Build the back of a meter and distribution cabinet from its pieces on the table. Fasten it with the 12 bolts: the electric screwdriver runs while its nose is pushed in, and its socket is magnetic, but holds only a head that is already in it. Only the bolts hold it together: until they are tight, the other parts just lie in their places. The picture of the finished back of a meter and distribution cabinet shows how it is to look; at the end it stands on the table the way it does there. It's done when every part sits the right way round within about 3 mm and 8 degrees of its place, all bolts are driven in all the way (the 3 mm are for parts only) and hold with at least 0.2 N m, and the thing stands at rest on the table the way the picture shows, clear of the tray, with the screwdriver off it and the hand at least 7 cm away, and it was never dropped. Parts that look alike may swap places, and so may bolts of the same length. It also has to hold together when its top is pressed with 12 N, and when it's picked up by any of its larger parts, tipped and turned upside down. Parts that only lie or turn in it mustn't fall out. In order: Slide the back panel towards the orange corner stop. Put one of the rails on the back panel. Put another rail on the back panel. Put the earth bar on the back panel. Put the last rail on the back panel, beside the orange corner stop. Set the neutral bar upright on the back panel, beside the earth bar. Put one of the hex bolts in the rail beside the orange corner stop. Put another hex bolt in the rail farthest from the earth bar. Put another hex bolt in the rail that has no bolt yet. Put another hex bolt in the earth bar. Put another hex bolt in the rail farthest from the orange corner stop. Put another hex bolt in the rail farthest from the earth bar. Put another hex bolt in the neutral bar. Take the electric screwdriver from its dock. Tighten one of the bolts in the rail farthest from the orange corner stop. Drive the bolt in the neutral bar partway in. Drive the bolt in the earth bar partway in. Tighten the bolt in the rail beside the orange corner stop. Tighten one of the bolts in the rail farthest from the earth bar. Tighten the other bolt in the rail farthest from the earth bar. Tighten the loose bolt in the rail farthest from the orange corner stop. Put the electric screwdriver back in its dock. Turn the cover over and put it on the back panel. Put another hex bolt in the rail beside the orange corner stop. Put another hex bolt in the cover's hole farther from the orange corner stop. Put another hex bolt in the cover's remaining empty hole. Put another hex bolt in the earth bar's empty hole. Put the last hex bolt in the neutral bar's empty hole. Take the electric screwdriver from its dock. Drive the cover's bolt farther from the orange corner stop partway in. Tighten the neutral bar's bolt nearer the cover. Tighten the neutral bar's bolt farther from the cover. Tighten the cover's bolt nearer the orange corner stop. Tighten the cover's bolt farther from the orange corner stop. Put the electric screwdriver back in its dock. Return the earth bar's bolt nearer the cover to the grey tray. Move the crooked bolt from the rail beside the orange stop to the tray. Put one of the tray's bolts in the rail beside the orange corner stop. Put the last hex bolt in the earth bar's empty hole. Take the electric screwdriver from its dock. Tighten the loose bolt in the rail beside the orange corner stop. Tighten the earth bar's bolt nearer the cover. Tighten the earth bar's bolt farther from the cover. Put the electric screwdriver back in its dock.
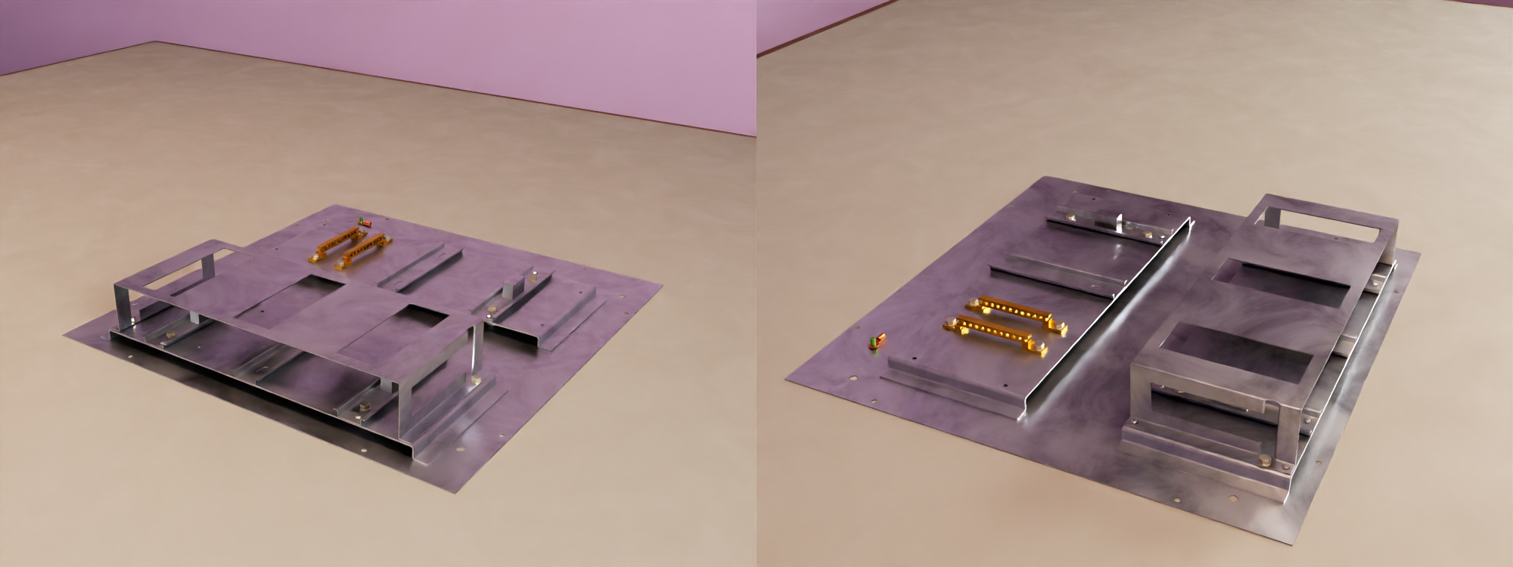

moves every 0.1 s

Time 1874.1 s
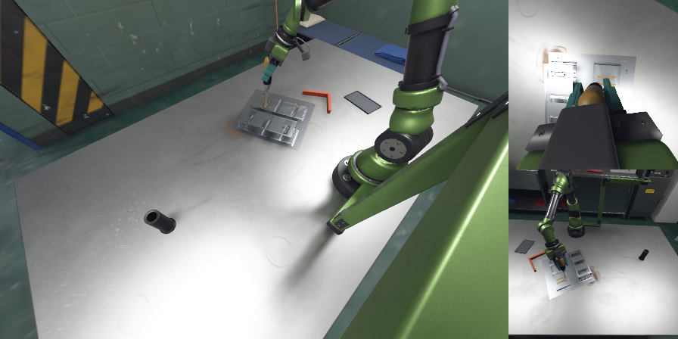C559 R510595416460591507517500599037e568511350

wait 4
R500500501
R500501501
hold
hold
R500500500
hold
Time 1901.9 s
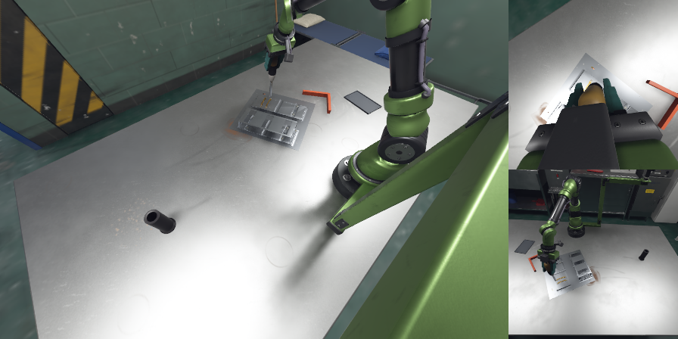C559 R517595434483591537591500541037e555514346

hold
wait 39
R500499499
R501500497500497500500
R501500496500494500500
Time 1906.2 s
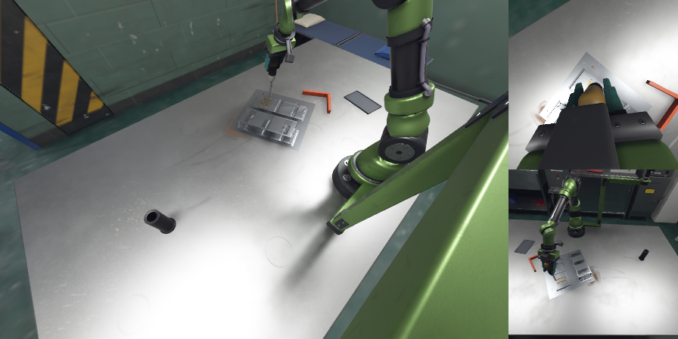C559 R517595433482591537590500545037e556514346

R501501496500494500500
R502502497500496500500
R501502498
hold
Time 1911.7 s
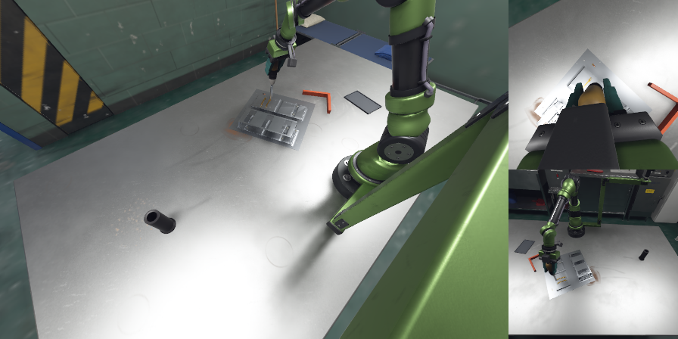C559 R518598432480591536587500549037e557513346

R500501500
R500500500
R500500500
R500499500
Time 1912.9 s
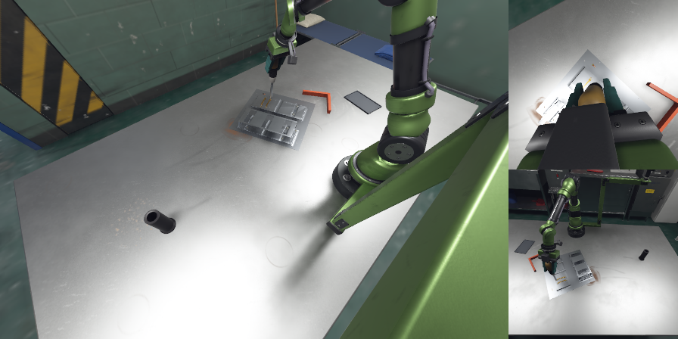C559 R518596432480591536587500549037e558513346

R501492499
R500493499
R499494500
R499495500
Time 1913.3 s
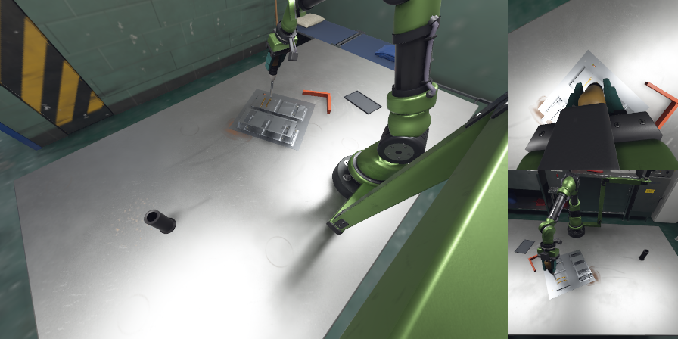C559 R518593432480591536587500549037e558512345

hold
R500499500
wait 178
R500494499
R499488498500499500500
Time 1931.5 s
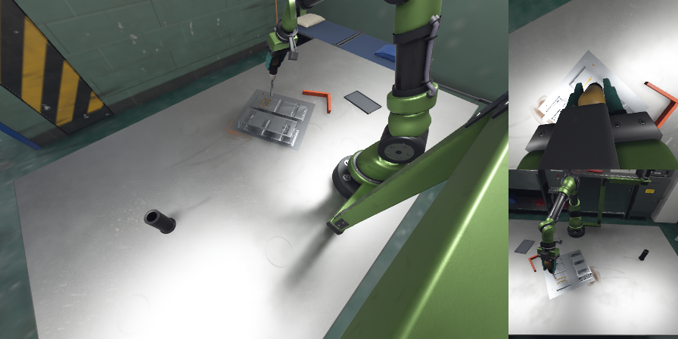C559 R518592432480591536587500549037e559512345

R494482490500497500500
R487479477500494500500
R480479465500492500500
R475481457500490500500
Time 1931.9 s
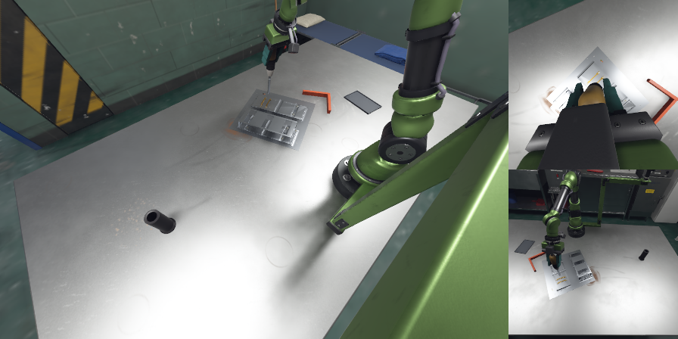C559 R512583423477591534583500556037e562508338

R473484454500489500500
R473486453500488500500
R474488452499488500500
R473489451499488500500
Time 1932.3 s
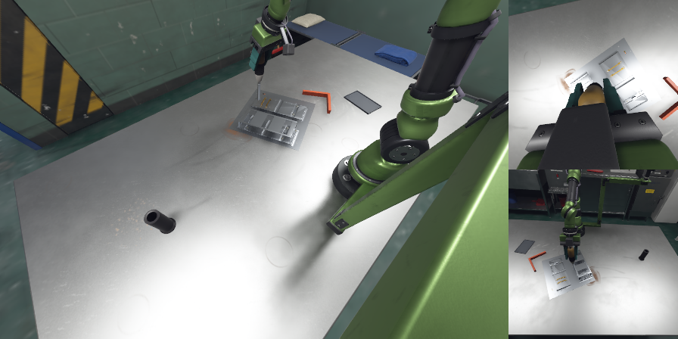C559 R501577401472591529572500570037e568505330

R472489451500488500500
R473490451500488500500
R474491452500488500500
R473492453500488500500
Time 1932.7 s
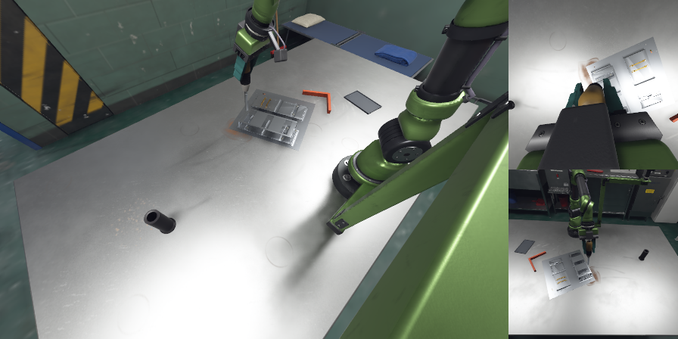C559 R489573380467591524558499582037e572503325

R472493452499488500500
R471494451499488500500
R471494452500488501500
R471495453500488501500
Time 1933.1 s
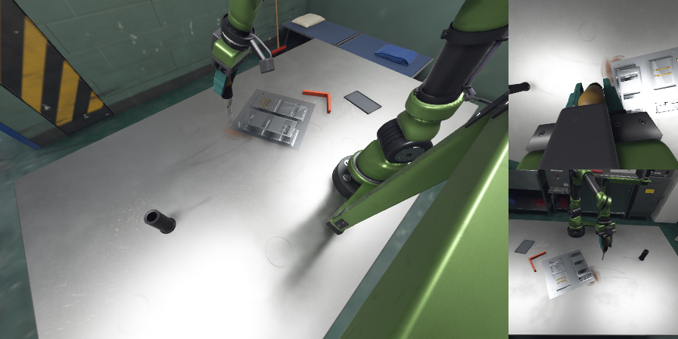C559 R476571358463591517542500591037e569504323

R472495452500488500500
R473495451500488500500e484505489
R472495452500488500500
R471496452500488500500e480508495
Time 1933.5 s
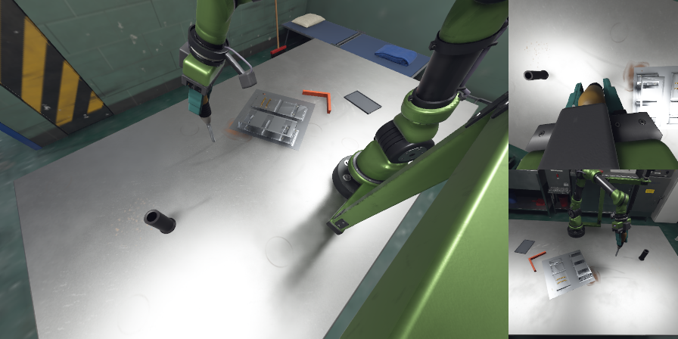C559 R463569337461591510524500597037e562506318

R472497453500488501500
R473498453500488501500
R473499451500488500500e475513495
R472499451499488500500
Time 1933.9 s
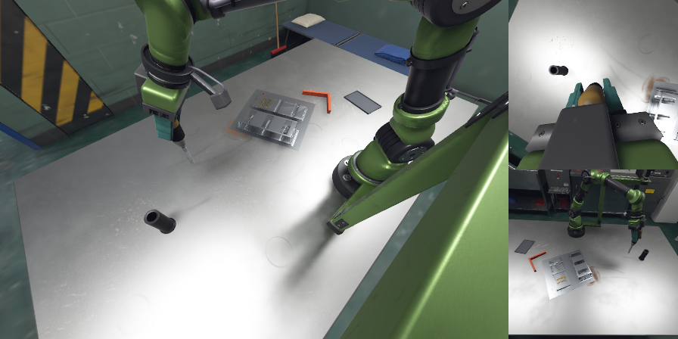C559 R451568315460591503506499600037e552511316

R472501453499488501500e471519494
R472503452500488501500
R473504453500488501500e467528491
R474506453500488500500
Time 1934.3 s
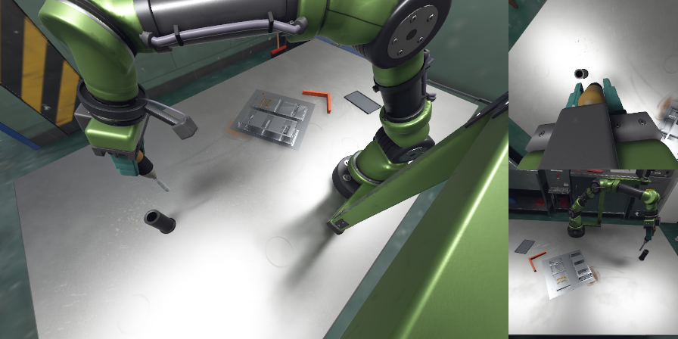C559 R439570294460591495487500599037e538522312

R478511462500491501500e471533490
R484517470500493501500
R490524484
R495532494
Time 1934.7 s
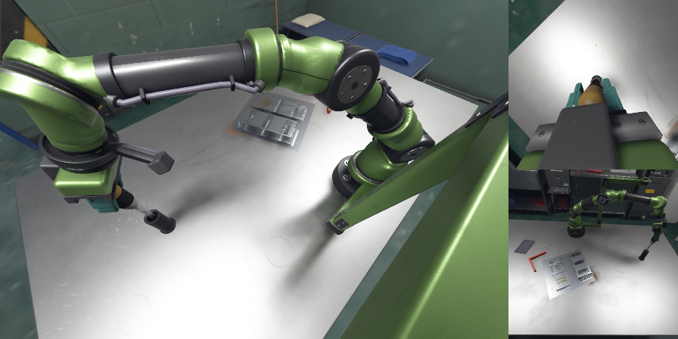C559 R431578280461591491477499597037e528533308

R498536499
R500537500
R501531501
R501522502
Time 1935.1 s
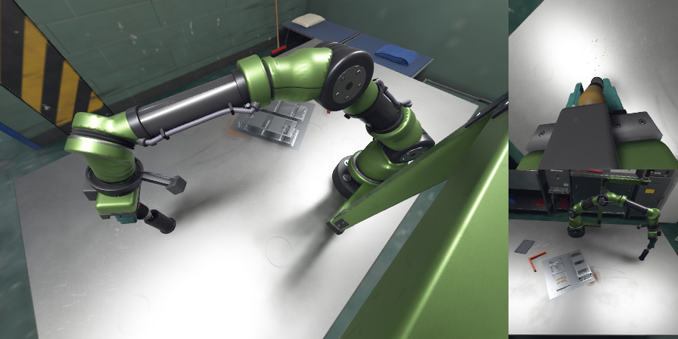C559 R431594280460591491477499597037e527534310

R500514501
R500509500
R500504500
hold
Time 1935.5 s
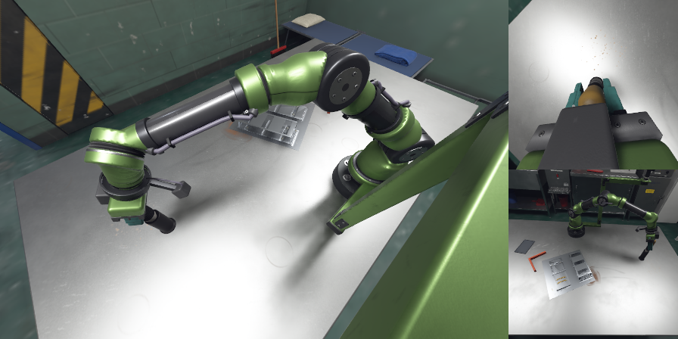C559 R431598280461591491477499597037e527535310

R499501500
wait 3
R499501500499499501523
hold
R499500500500500501500
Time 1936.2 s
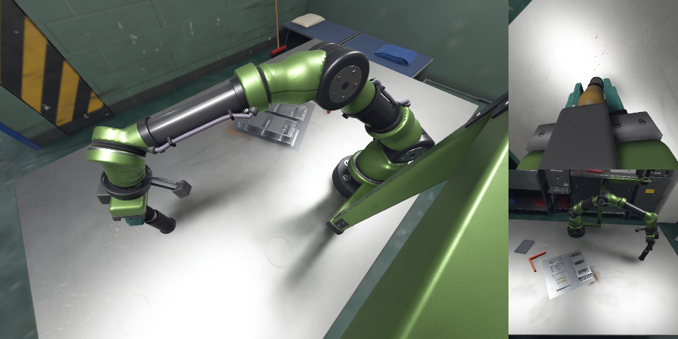C559 R431599280460591490476500597046e527534310

hold
R500500500
hold
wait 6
R501499500
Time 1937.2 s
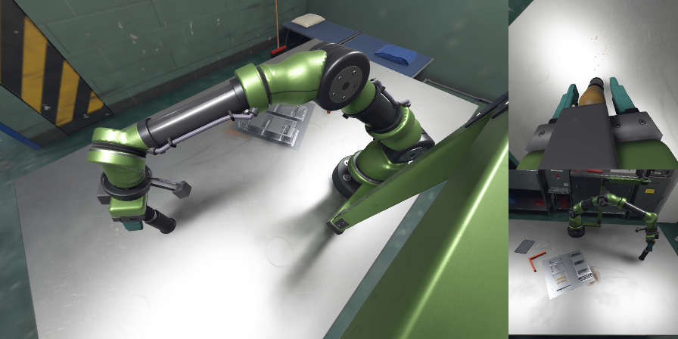C559 R431599280460591490476500597060e527534310

R504496501
R509490502
R516483504
R521477505
